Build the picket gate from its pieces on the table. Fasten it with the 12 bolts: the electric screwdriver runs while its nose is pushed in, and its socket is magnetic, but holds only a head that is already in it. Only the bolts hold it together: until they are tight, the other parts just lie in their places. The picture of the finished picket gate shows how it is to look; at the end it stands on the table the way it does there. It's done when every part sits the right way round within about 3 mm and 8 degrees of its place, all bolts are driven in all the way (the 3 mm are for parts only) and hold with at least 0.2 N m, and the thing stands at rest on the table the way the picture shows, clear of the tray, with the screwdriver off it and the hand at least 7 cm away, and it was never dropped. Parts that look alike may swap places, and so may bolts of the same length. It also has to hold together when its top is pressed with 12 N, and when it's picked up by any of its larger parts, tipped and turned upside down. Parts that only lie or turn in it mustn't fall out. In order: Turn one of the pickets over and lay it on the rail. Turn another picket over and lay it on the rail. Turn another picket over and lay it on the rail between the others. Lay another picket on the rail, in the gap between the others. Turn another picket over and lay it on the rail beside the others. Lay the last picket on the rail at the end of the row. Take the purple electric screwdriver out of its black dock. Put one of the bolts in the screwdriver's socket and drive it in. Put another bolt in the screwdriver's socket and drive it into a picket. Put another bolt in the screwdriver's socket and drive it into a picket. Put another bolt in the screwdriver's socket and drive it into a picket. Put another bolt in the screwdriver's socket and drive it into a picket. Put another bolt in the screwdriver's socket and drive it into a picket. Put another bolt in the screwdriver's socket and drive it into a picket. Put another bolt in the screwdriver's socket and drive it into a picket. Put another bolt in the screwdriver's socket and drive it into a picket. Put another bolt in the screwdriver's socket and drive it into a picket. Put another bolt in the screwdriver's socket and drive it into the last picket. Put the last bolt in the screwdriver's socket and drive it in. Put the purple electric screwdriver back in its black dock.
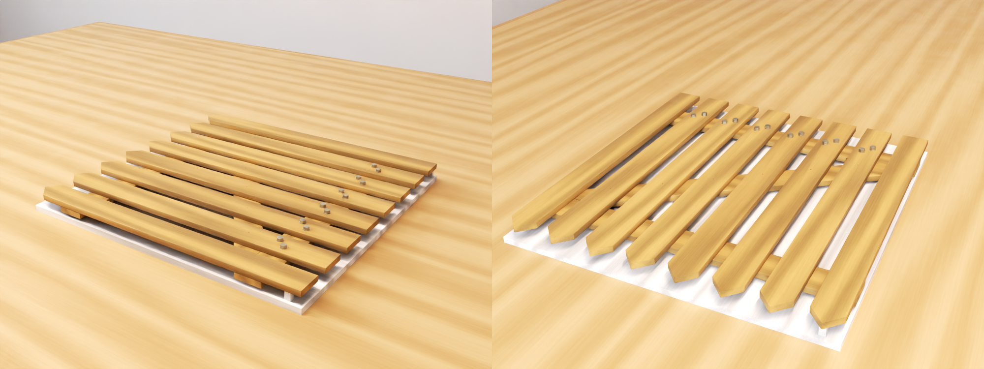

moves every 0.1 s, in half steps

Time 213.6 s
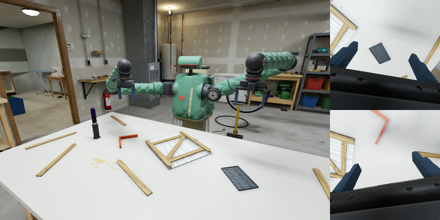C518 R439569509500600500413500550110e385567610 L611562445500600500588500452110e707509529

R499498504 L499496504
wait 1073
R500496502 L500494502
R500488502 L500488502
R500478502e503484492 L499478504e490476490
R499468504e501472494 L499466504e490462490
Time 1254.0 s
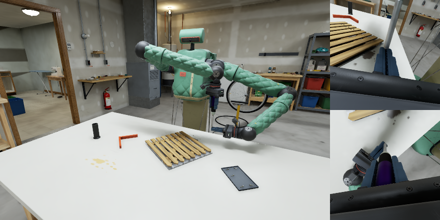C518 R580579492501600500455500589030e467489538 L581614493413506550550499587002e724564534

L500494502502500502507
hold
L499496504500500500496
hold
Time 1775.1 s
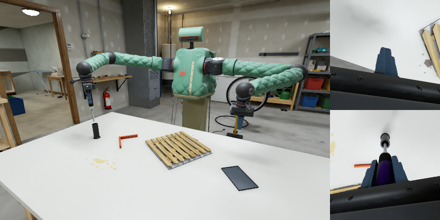C518 R379573503502600500455500589030e379500630 L606597452500600500404500528000e717526514

R503538505
R501546504
R499548504e504520478
R500550502
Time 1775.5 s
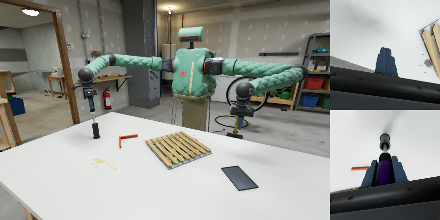C518 R380582504502600500455500589030e379504629 L606597452500600500404500528000e717526514

R500546502
R501542504
R499538504
R499534504
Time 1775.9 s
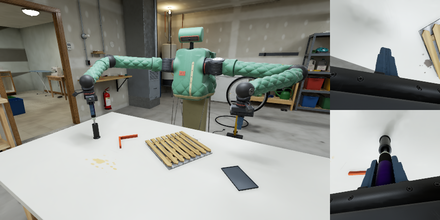C518 R380592504502600500455500589030e379508628 L606597452500600500404500528000e717526514

R499528504
R499520504
R499512504
R500506502
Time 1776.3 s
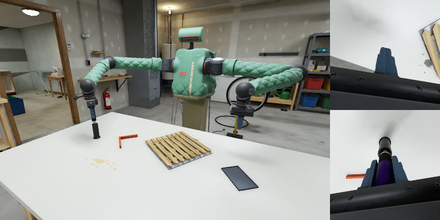C518 R380599504502600500455500589030e379511628 L606597452500600500404500528000e717526514

R500502502
hold
hold
hold
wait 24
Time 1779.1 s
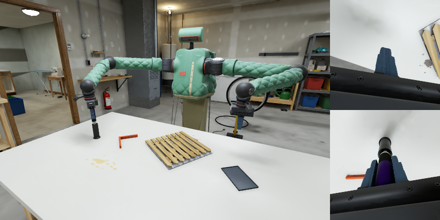C518 R380600504502600500455500589030e379511627 L606597452500600500404500528000e717526514

R499500504
R499504504
R500506502
R500506502
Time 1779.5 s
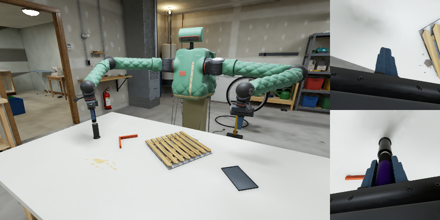C518 R380601504502600500455501589030e379512627 L606597452500600500404500528000e717526514

R500506502
R499506504e505502481
R499496504e505506485
R497492504 Le490504488
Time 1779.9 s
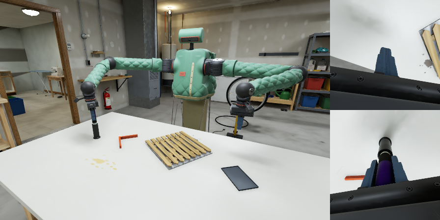C518 R380602504502600500455501589030e379512627 L606597452500600500404500528000e717527514

hold
hold
hold
hold
hold
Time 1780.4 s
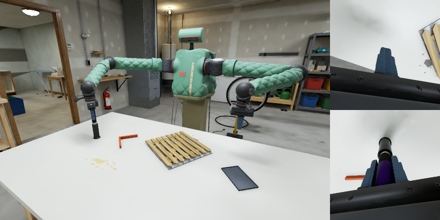C518 R380602504502600500455501589030e379511627 L606597452499600500404500528000e717526514

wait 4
R497498504500500502527
hold
hold
hold
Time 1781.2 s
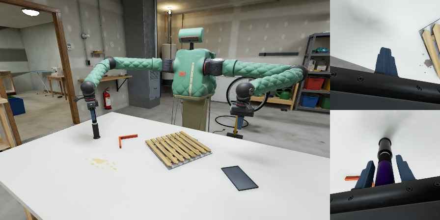C518 R380602504501600500455501589056e379511627 L606597452499600500404500528000e717526514

hold
hold
R502496502
R502490502
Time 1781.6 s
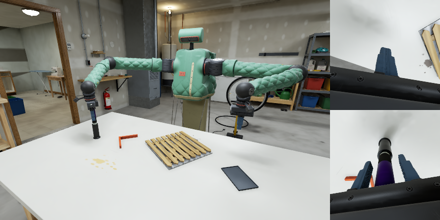C518 R380602504501600500455500589057e379511627 L606597452500600500404500528000e717526514

R500480502
R497464504
R498448502
R500432502
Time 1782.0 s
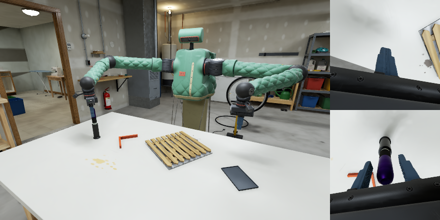C518 R379593504501600500455500589057e379509628 L606597452500600500404500528000e717526514

R502424502
R502422502e506472489
R500418500
R500420502
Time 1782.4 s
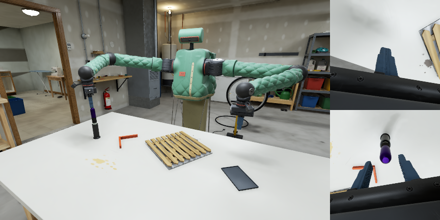C518 R380577504501600500455501589057e379502630 L606597452500600500404500528000e717527514

R500422502
R499432504
R499448504
R499462504e507486485
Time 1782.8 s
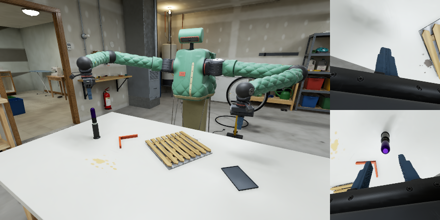C518 R380564504501600500455501589057e379498631 L606597452500600500404500528000e717527514

R499476504
hold
R500494502
hold
hold
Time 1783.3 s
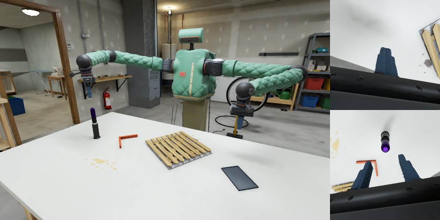C518 R380562504501600500455500589057e380496631 L606597452500600500404500528000e717527514

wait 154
L500496502500500500540
L500496502500500500540
L499496504500500500540
L499496504500500500540
L500496502500500500530
